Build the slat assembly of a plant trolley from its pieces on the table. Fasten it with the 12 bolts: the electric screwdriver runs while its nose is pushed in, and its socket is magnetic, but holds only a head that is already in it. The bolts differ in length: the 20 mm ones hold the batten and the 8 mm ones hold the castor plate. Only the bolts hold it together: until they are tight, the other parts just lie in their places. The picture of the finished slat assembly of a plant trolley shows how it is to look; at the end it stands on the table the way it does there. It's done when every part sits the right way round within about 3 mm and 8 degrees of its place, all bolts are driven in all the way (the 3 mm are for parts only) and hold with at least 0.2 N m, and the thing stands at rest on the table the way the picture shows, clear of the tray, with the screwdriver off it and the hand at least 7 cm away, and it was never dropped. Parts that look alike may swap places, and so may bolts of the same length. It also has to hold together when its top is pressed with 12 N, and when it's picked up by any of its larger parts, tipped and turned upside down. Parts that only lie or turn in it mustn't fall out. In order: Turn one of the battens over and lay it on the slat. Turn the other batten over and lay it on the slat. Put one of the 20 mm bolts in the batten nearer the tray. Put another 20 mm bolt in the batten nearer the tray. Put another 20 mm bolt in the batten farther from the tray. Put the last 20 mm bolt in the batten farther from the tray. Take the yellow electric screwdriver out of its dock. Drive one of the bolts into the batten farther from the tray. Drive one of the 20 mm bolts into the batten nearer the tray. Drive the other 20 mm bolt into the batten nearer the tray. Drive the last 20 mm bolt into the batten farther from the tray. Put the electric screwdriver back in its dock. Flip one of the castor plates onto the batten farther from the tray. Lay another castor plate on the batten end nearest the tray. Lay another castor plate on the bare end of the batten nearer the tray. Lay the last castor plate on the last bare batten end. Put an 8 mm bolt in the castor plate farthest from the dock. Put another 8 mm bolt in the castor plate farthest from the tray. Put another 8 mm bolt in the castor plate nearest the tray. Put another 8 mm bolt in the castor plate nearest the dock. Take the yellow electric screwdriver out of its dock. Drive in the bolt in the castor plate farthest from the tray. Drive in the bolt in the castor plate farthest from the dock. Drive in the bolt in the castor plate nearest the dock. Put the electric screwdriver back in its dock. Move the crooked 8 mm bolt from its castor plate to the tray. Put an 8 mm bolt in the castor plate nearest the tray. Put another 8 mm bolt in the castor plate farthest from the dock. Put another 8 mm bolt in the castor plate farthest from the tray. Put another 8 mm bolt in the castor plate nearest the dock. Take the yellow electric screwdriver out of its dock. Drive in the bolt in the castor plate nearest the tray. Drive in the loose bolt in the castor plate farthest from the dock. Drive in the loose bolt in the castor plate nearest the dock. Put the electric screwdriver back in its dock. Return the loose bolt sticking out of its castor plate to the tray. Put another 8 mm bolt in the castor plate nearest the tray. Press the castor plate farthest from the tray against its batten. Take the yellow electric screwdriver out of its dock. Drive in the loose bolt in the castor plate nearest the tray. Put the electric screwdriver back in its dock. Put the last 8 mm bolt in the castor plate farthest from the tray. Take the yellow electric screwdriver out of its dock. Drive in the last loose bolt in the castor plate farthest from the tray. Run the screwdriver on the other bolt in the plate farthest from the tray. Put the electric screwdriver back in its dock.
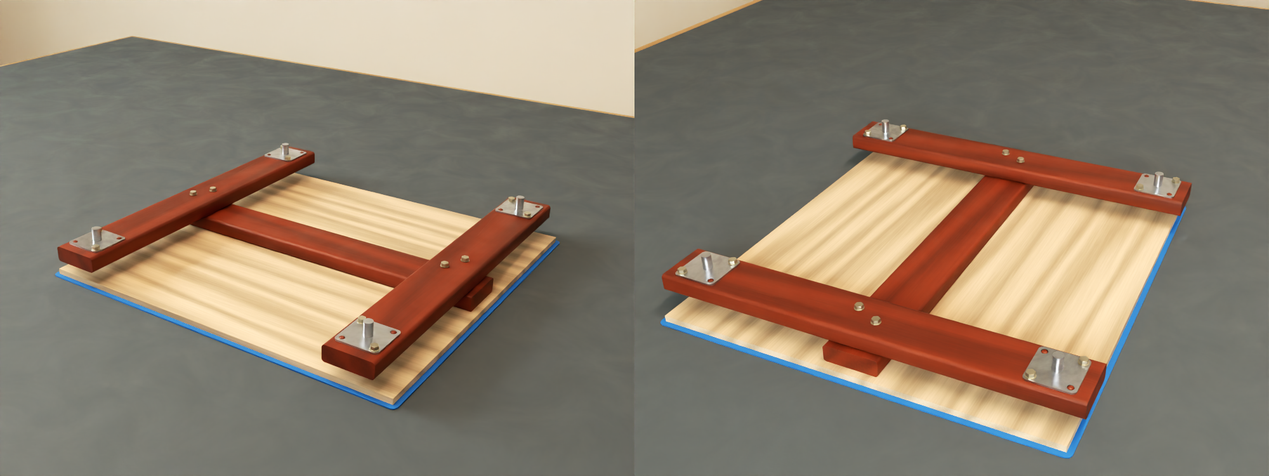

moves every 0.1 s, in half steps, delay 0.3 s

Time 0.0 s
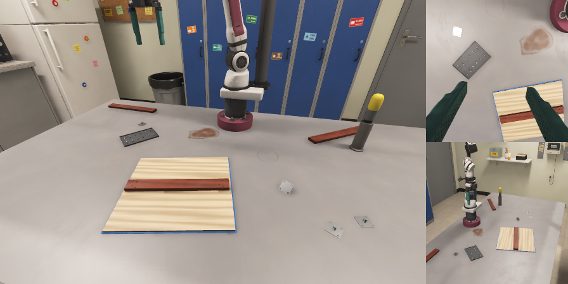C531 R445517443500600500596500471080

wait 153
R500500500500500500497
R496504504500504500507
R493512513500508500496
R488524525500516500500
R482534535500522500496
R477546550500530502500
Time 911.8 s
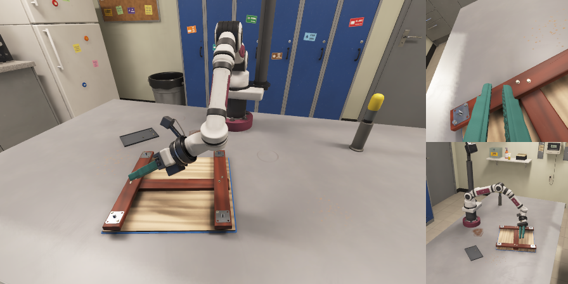C531 R445588353416554506537549579014

R482494561461554489500
R486494559461554489500
R486494557461556493500
R482496555464556494500
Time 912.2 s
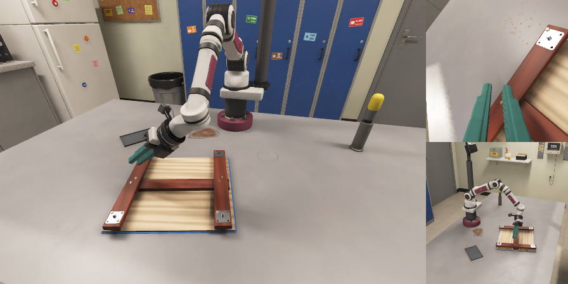C531 R440586369428567517568564537014

R482500557466556494500
R486502557468556494500
R488504555468558496500
R488506553470558496500
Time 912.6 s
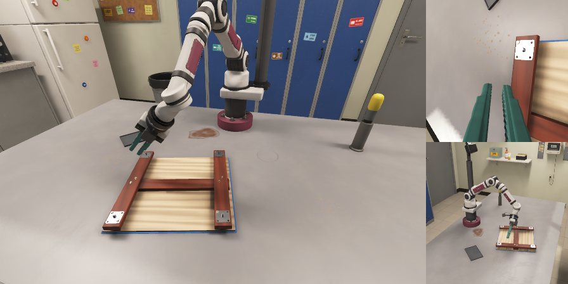C531 R437585381440576524576564488014

R487508551472558498500
R487506547472558498500
R487506547472560500500
R485508549474560500500
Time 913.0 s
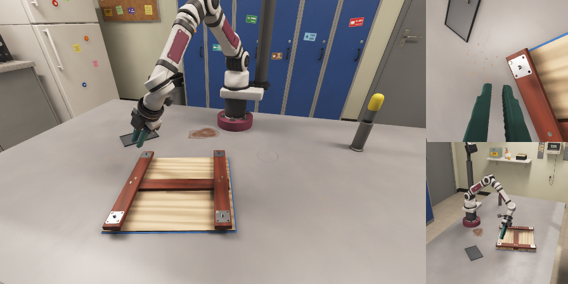C531 R434586393453584527563553444014

R485510551476560500500
R487512549476560500500
R487512549478562502500
R487514547478562502500
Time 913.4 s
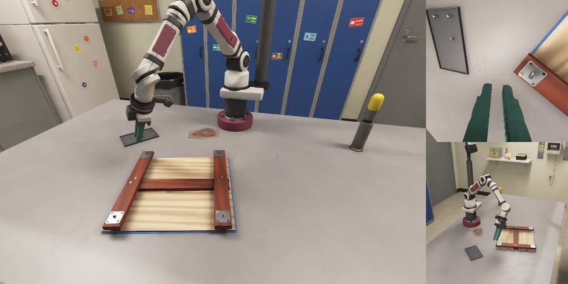C531 R431587402464589528535540415014

R487514547480562501500
R489514547480562501500
R489514547482562501500
R489514547482562501500
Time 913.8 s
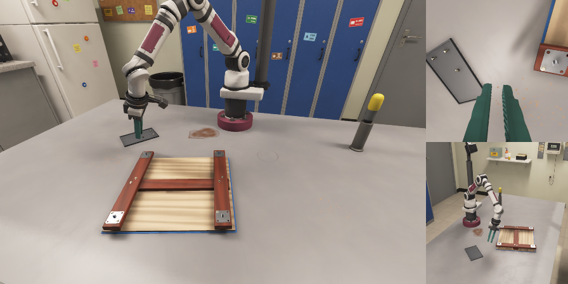C531 R429590413476594525492524403014

R489516547484562501500
R487516543486562503500
R489518539486556503500
R490522533488548501500
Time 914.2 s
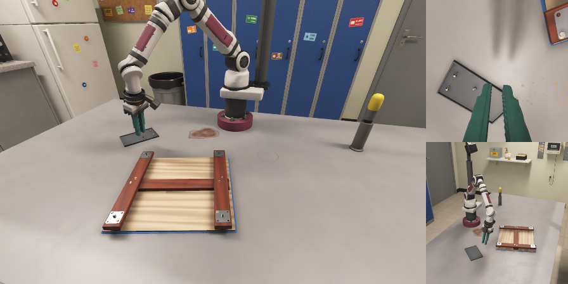C531 R426593423486597520448510415014

R494524526492538501500
R493524519494528500500
R495520512496516500500
R498514506
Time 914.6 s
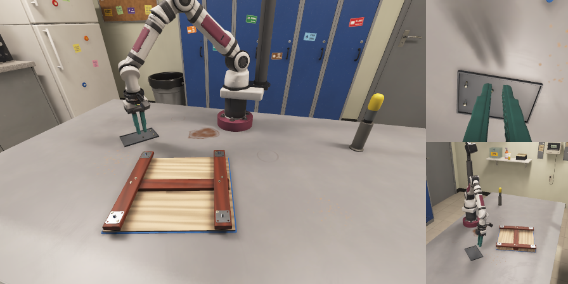C531 R424597431492599515418502443014

R502510502500502502500
hold
R500502500
hold
